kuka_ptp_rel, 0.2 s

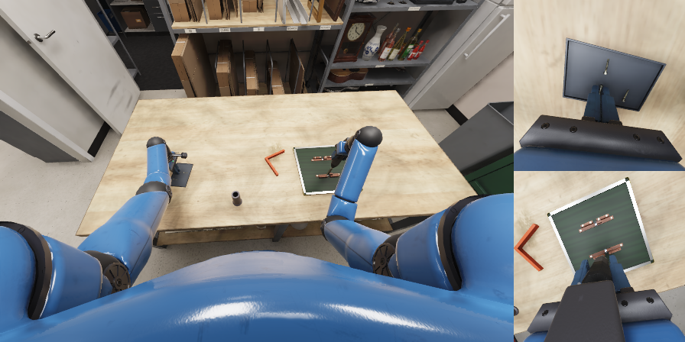R joints 24 17 110 5 -107 -12, 536 -401 196, 34 -6 -94, -17 -99 0, 37. L joints 20 40 41 0 -80 64, 612 414 15, 0 1 -100, -100 9 1, 6. Torso joints 678. Base. Camera 99 -4 829, 52 -3 -86, -6 -100 0

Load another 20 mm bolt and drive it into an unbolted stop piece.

R: PTP_REL {A1 0.18, A2 0.23, A3 -0.47, A4 0.03, A5 0.21, A6 -0.19}
R: GRIP(27.2)
L: PTP_REL {A1 0.08, A2 0.12, A3 -0.45, A4 0.02, A5 0.30, A6 -0.08}
L: GRIP(8.1)
